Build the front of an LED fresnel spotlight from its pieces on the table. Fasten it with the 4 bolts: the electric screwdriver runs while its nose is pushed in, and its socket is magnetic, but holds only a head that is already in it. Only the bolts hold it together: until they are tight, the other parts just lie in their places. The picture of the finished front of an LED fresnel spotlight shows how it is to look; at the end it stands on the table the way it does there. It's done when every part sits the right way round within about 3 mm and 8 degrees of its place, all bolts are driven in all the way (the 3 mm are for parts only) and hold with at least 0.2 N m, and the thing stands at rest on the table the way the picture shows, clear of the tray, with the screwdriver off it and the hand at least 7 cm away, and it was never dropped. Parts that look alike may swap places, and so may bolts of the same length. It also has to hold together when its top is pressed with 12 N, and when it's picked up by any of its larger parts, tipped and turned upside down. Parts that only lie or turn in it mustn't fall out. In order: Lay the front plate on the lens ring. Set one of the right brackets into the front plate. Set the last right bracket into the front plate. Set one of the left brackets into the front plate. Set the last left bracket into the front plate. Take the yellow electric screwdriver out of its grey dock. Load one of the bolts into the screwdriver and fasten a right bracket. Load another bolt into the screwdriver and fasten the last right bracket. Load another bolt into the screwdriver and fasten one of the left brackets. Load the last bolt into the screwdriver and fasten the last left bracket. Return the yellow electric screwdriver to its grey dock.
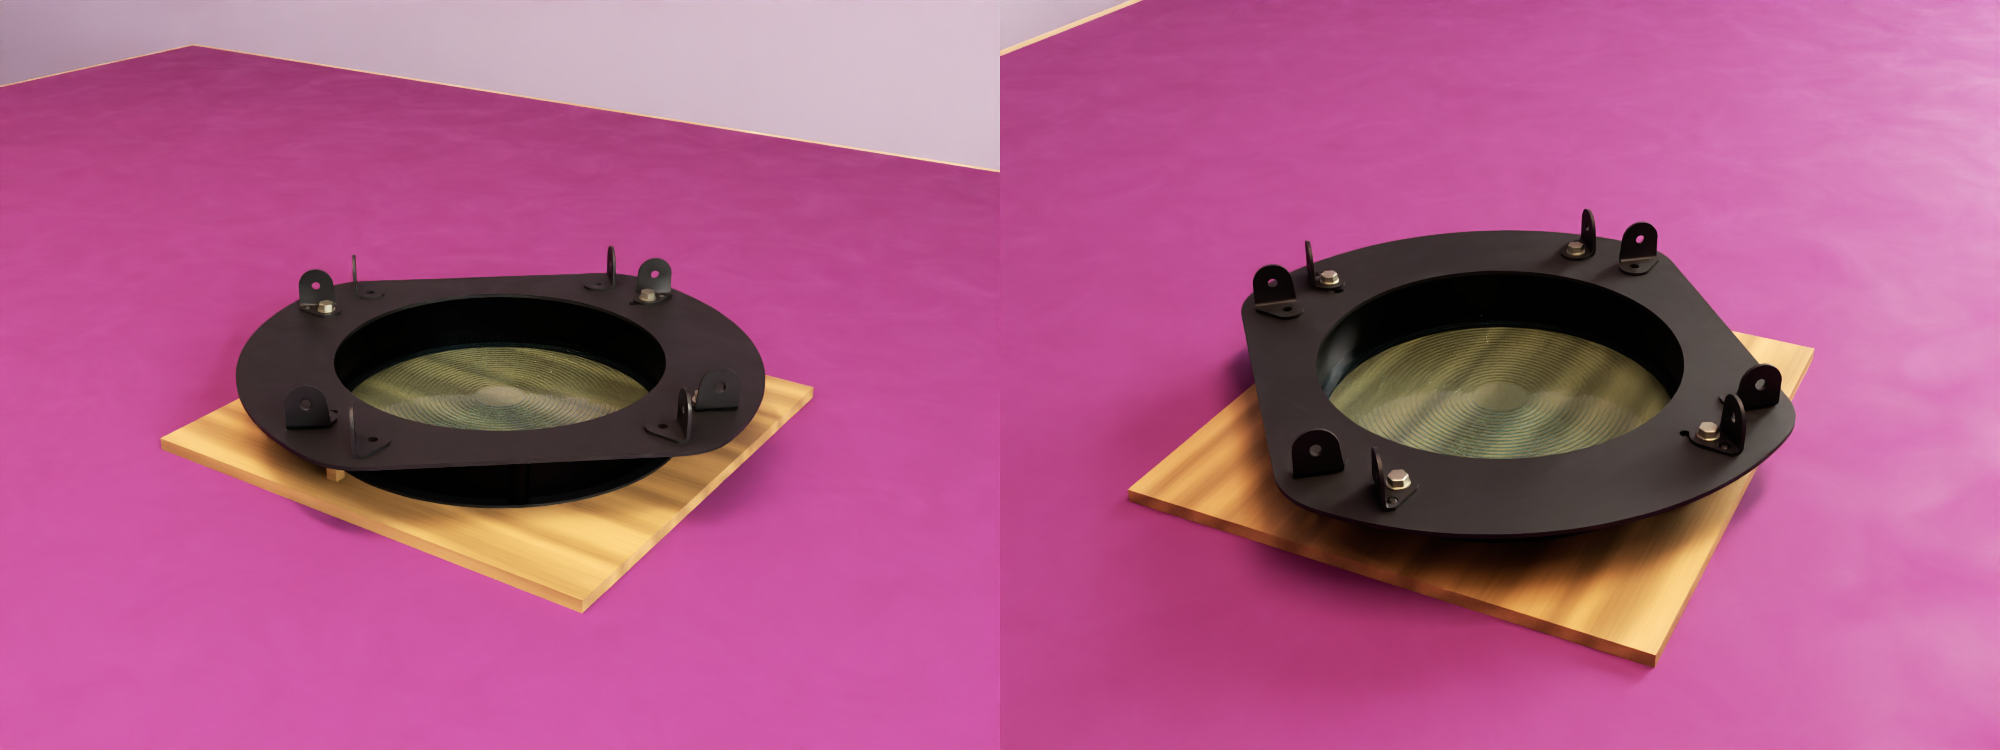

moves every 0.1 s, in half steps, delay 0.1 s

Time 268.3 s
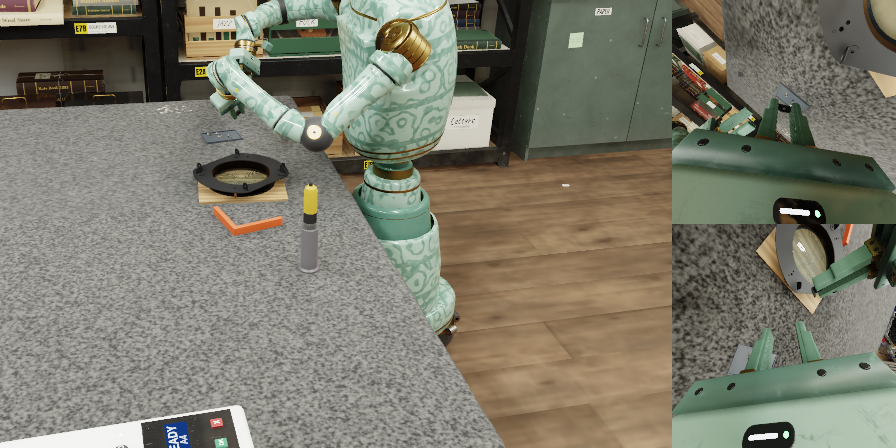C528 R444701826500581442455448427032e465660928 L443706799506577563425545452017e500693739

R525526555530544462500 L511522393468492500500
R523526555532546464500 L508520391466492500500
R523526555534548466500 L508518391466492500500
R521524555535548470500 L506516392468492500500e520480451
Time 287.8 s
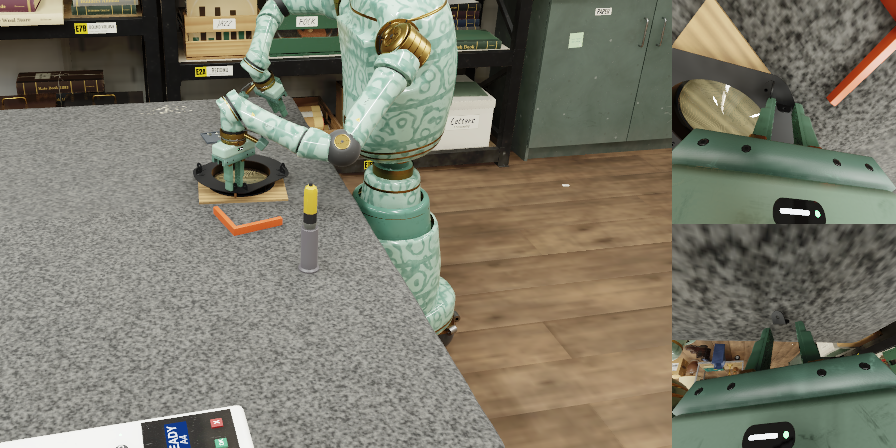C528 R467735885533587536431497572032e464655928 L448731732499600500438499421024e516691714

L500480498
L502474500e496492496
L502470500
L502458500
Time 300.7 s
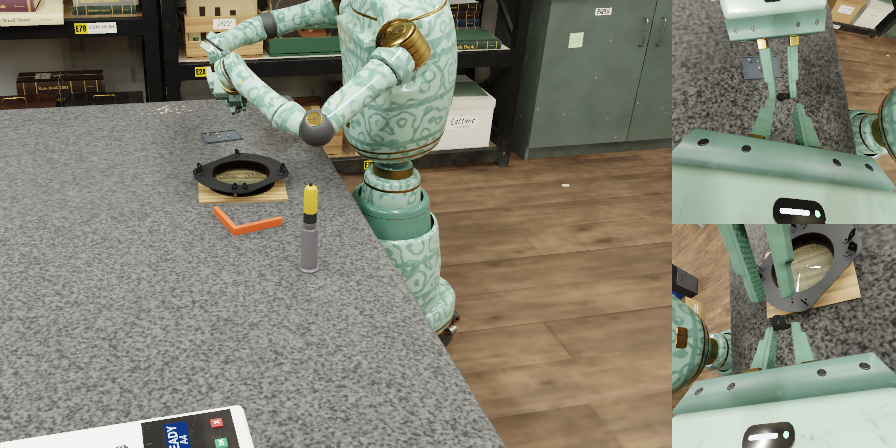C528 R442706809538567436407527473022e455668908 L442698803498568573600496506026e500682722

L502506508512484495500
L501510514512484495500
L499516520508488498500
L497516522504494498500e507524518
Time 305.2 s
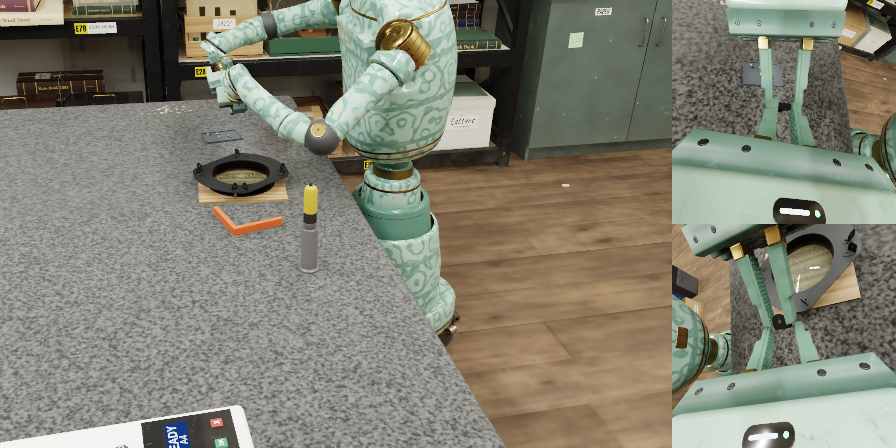C528 R442706809538566435407527473030e455668909 L441703808492562578598491517017e504689726

R489480523
R487478525 L504502496496496498500
R489478521 L507508490486492491500
R493484516 L511516479473486483500
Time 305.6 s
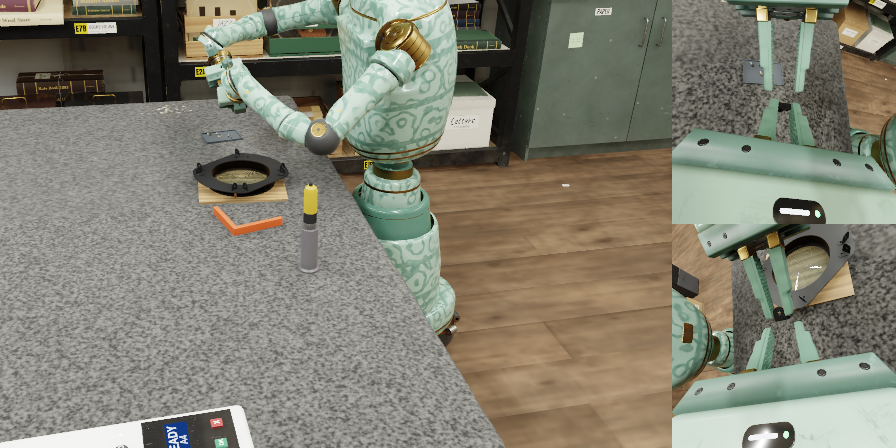C528 R439701814538566435407527473030e456665912 L442704807492566575597489520017e503688725

L513524473463480476500
L514528467457474474500
L514526463453470474500
L516526461451468476500
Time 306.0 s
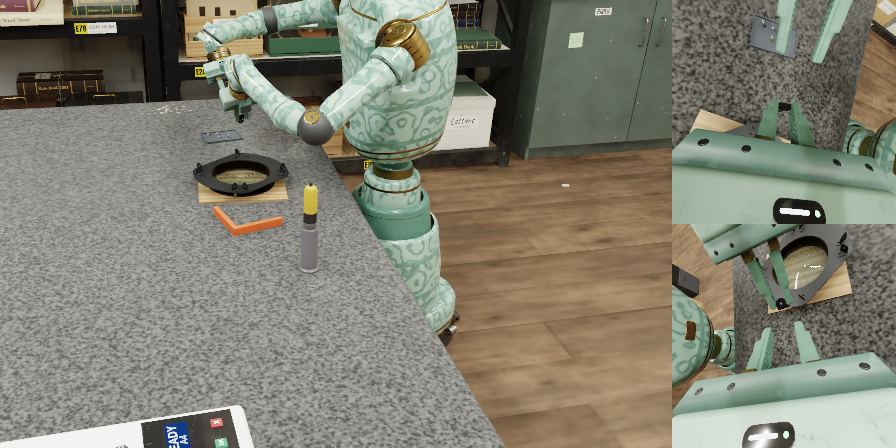C528 R438700815538566435407527473030e456665913 L444709802493583555590482539017e500681722

L516524463453468480500
R500498500 L516522463453466484500
L516522463453466486500
L514526467457468490500
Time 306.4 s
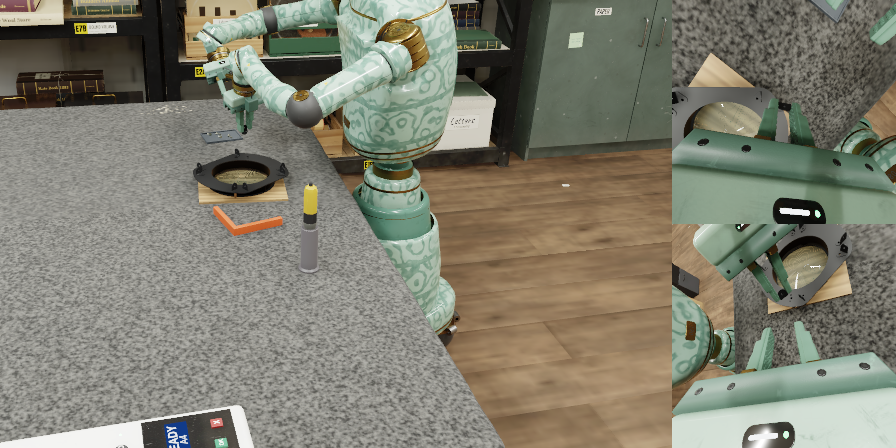C528 R438700815538566435407527473030e456665913 L448715793496597522576489565017e493670722

L511536473466476494500
L507540484478486495500
L504538494e501520514
L502530500498498500500
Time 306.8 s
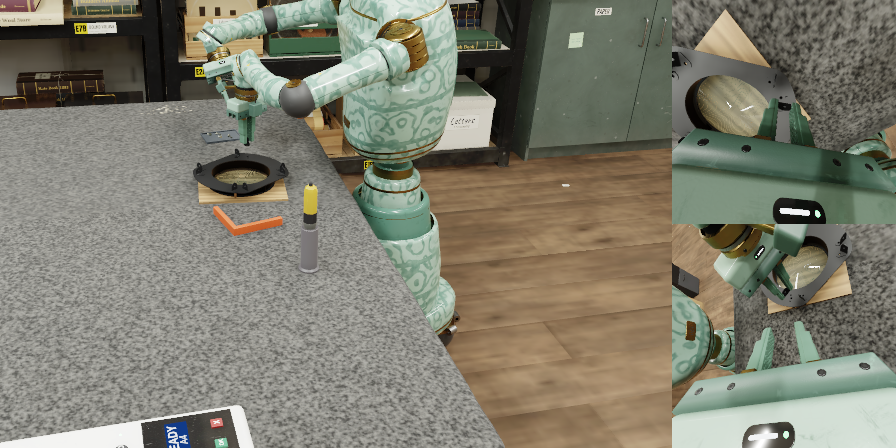C528 R438700815538566435407527473030e456665912 L449722788499600500564500576017e488665726

L502516500
L502508500
hold
hold
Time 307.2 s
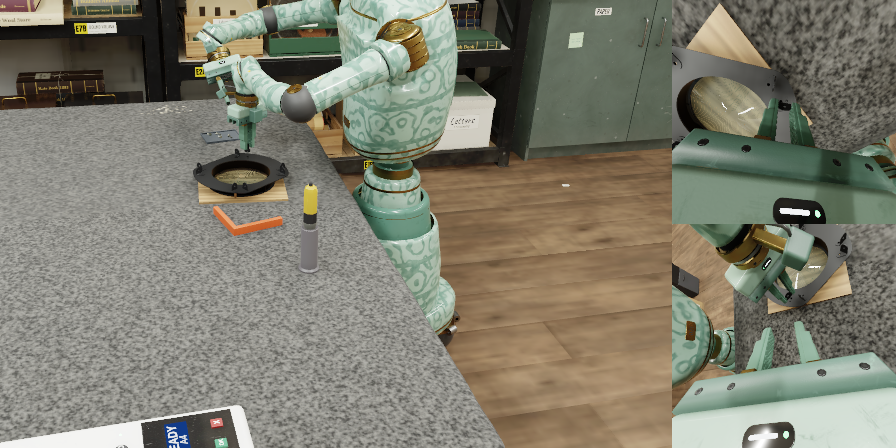C528 R438700815538566435407527473030e456665912 L450726788499600500564501577017e489669727

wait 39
L500502502
L500508502502500498500
L500514500
L502514500502502500500
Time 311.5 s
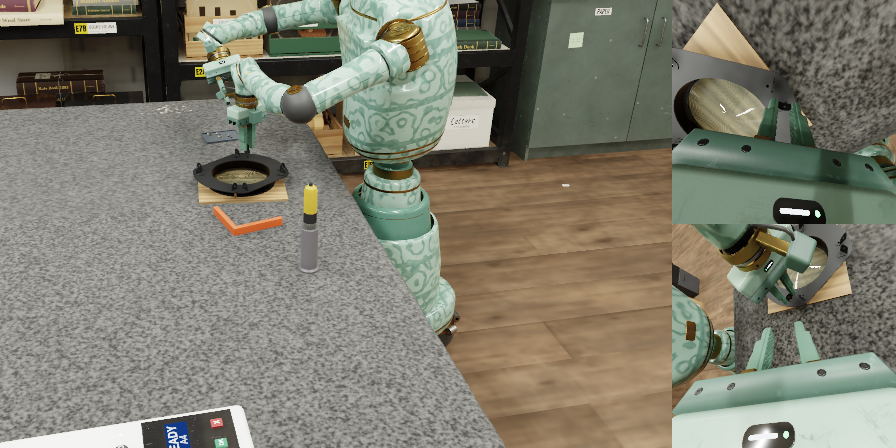C528 R438700815538566435407527473030e456665912 L449728788500600501564499577017e490670728

L502512500
L502508500
L502506500
hold
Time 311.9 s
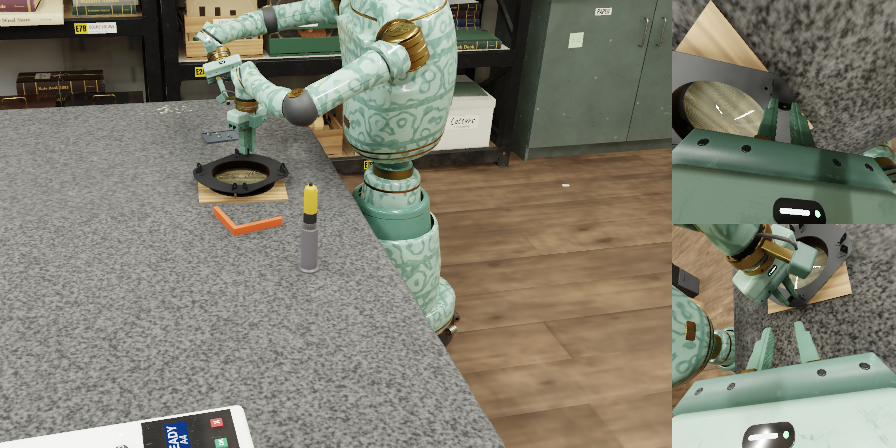C528 R438700815538566435407527473030e456665912 L450730788499600501565499576017e490671728

hold
L500500500
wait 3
L502500500
hold
L504500500
hold
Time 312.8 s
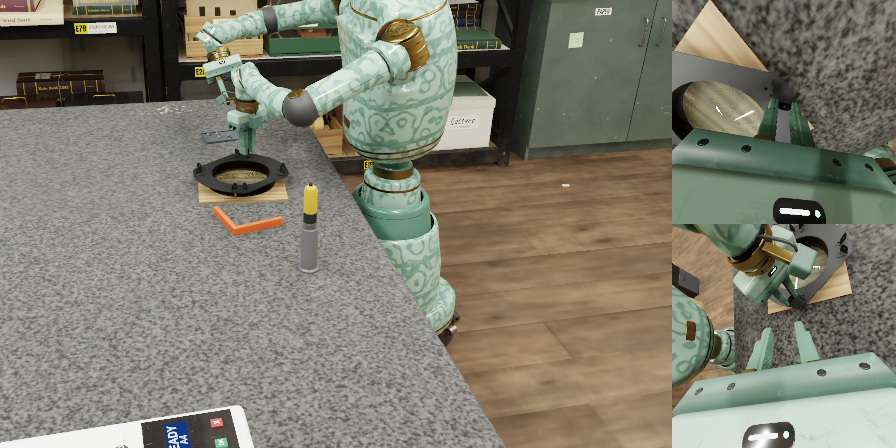C528 R438700815538566435407527473030e456665912 L450730788499600501565499576017e490671728

L502500502
hold
hold
L500500500
L502500498
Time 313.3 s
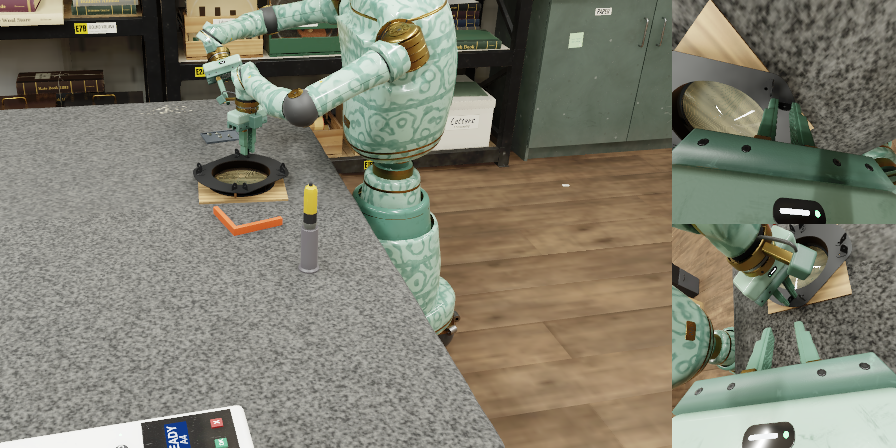C528 R438700815538566435407527473030e456665912 L450730788499600501565500576017e490671728

hold
L502500500
hold
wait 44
L500500500500500498514
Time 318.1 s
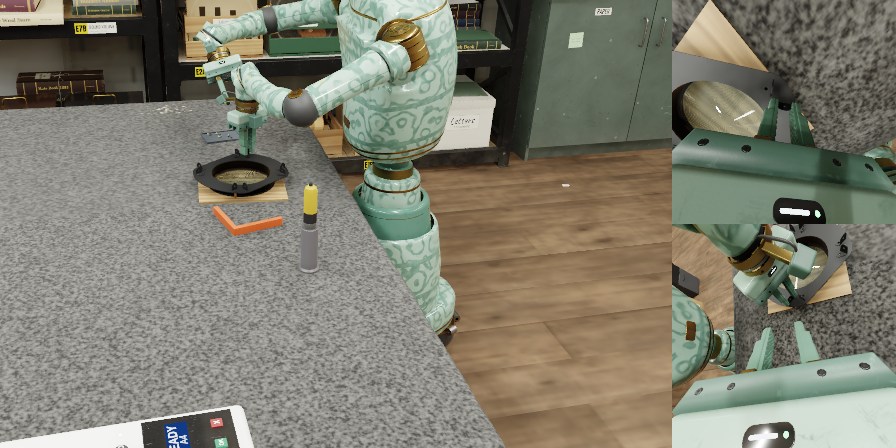C528 R438700815538566435407527473030e456665912 L450730788499600501565499576017e490671728

L500500500500500498507
hold
hold
hold
L502494500
